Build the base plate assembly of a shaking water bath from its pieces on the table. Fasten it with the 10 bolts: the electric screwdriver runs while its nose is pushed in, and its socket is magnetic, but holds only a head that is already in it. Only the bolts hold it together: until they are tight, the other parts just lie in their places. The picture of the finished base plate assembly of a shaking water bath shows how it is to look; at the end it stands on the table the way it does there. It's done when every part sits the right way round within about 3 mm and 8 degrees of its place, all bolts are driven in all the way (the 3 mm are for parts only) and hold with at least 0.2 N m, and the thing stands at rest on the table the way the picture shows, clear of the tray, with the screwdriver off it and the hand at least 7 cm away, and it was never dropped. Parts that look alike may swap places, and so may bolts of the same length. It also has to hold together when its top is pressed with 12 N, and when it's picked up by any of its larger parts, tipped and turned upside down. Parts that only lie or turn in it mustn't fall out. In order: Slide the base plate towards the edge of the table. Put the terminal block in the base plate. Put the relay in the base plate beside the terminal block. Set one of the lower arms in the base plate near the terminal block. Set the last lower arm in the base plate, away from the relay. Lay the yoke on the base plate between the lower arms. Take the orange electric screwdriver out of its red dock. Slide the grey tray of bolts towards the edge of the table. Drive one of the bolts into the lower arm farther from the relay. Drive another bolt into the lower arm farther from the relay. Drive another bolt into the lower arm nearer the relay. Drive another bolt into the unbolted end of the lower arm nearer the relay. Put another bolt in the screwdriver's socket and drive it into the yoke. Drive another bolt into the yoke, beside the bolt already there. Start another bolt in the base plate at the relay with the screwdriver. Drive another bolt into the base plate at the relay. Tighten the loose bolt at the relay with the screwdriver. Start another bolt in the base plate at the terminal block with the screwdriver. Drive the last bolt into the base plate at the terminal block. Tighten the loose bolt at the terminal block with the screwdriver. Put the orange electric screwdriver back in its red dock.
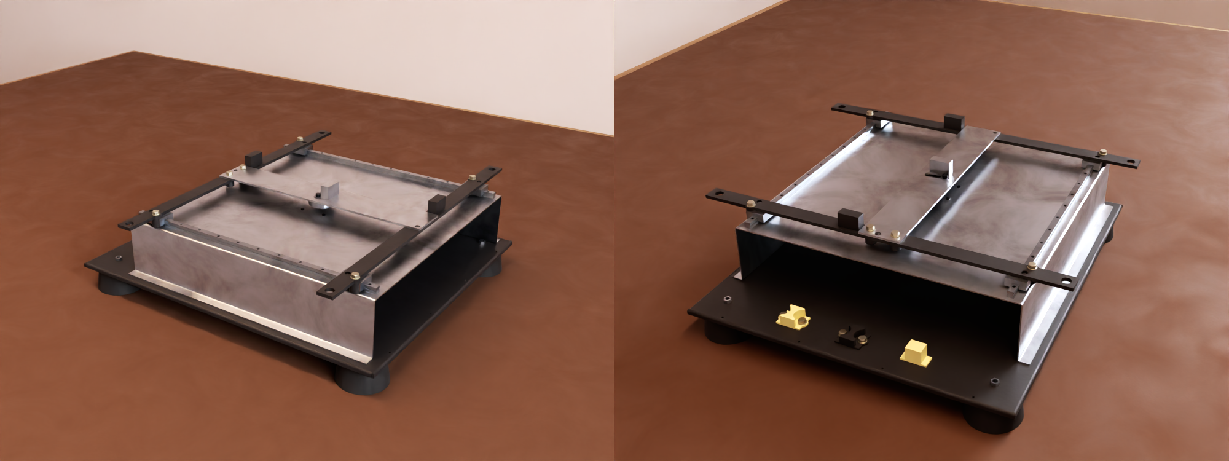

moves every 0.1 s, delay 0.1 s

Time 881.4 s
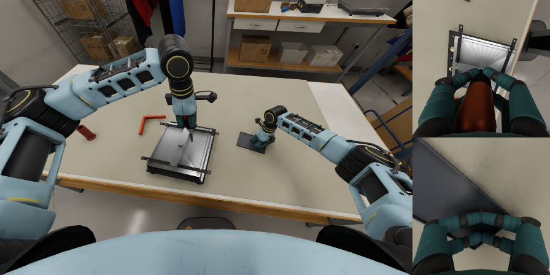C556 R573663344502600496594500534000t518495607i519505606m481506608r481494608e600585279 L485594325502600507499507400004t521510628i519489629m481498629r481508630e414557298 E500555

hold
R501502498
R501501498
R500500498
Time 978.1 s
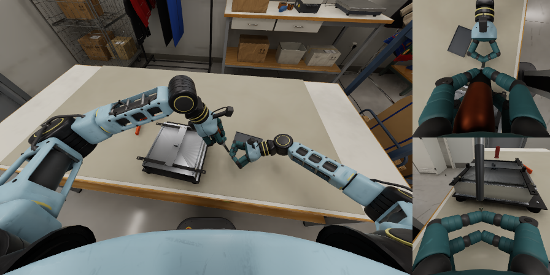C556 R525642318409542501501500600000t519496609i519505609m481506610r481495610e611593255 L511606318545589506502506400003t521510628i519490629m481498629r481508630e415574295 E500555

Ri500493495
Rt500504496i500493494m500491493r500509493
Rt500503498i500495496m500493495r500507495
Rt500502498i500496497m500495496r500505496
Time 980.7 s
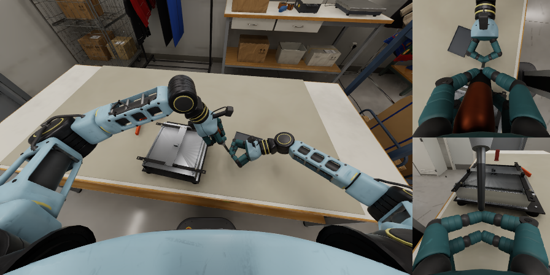C556 R524638317409542501501500600000t519496609i519505609m481506610r481495610e612592254 L511606318545589506502506400003t521510628i519490629m481498629r481508630e415574295 E500555

R497499500
hold
R498499499
R498498498
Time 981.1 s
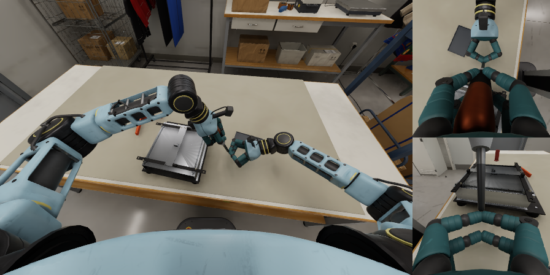C556 R524638318409542501501500600000t519496609i519505609m481506610r481495610e612592255 L511606318544589507502506400003t521510628i519490629m481498629r481508630e415574295 E500555

L500500498500500499500
hold
R498498499
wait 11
R497498499
R495497500
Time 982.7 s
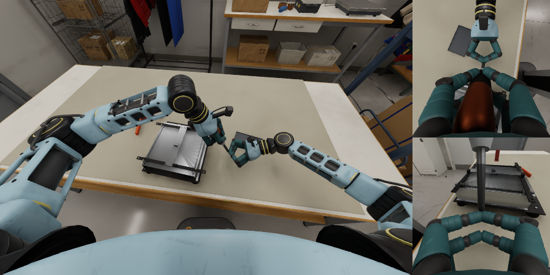C556 R524638317409542501501500600000t519496609i519505609m481506610r481495610e612592254 L510605318544589507502506400003t521510628i519490629m481498629r481508630e414574295 E500555

R494496500
hold
R496496499
hold
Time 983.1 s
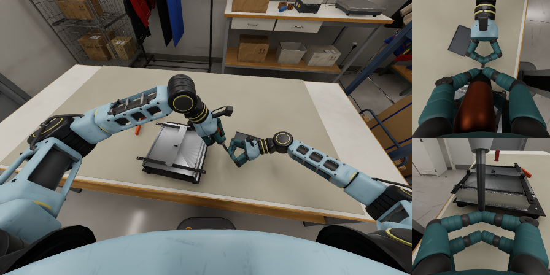C556 R523638318409542501501500600000t519496609i519505609m481506610r481495610e611592255 L510605318544590507502507400003t521510628i519490629m481498628r481508630e414574295 E500555

R498499499i500494496
R499501499
hold
hold
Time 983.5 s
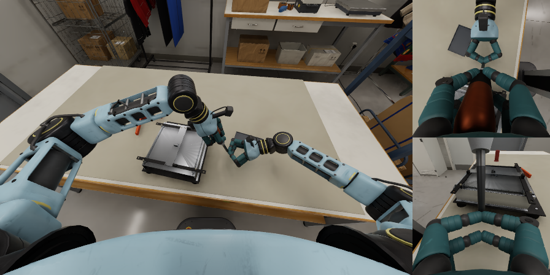C556 R523638318409541501501500600000t519496609i519505609m481506610r481495610e611592255 L510605318544590507502507400004t521510628i519490629m481498628r481508630e414574295 E500555

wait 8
Rt500504497m500493495r500507495
R500499499t500502499i500497499m500497498r500503498
R501499499t500499500i500501500m500501500r500499500
R502500498t500497500i500503500m500503500r500497500
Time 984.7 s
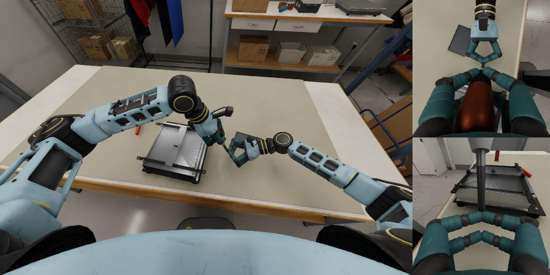C556 R523638318409541501501500600000t519496609i519505609m481506610r481494610e611592255 L510606318544590507502507400004t521510628i519490629m481498628r481508630e415574295 E500555

Rt500495500i500505500m500505500r500495500
R501500498t500489500i500511500m500508499r500492499
R500500499t500489500i500508500
R500502499t500494500i500505500
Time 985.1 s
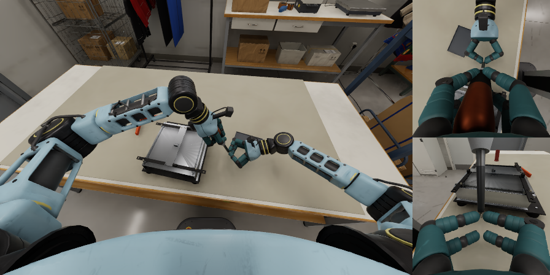C556 R524638317409542501501500600011t519486609i519514609m481513609r481487609e612592254 L511606318545589506502506400003t521510628i519490629m481498628r481508630e414575294 E500555

R501504500 L499498499
R502507499t500501500
R503509499
R504510499
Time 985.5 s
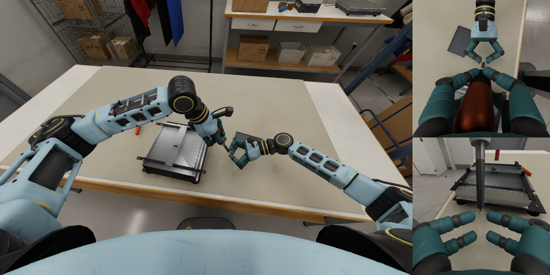C556 R524640318409542501501500600014t519485609i519515609m481515609r481485609e611593254 L511606318545589506502506400003t521510628i519490629m481498628r481508630e414575294 E500555

R504509500
R503506500
hold
hold
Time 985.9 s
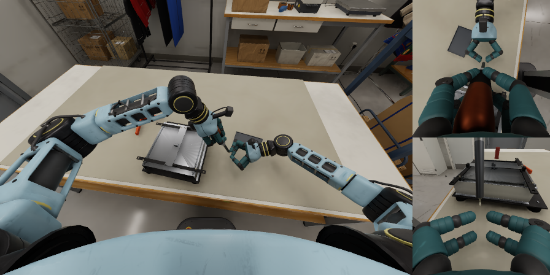C556 R526643318409542501501500600014t519485609i519515609m481515609r481485609e610594254 L511606318545589506502506400003t521510628i519490629m481498628r481508630e414575294 E500555

hold
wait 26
R500499499500500498500t500501500i500498499m500498499r500502499 L498497499
R502498499500500495500t500504498i500493496m500493496r500507496 L495493500
R505497498500500491500t500508495i500488492m500488492r500512492 L490488504500500501500
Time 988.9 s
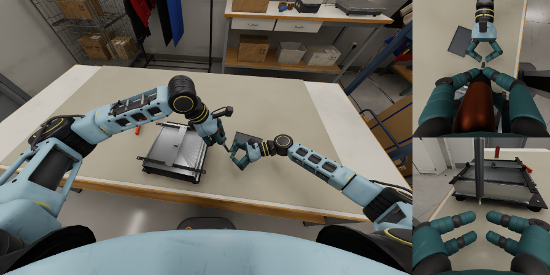C556 R526643318410543501501500600013t519485609i519514609m481515609r481486609e611594254 L511605318545589506502506400003t521510628i519490629m481498628r481508630e414575294 E500555

R509496498500500486500t500510493i500486490m500485489r500515489 L484485509500500503500
R513495498500500479500t500508495i500489493m500489493r500511493 L479485518500500505500e495485502
R517495499500500473500t500496505i500507507m500506506r500494506 L473487529500500507500
R519494499500499469500t500495505i500508507r500493506 L469490538500500509500
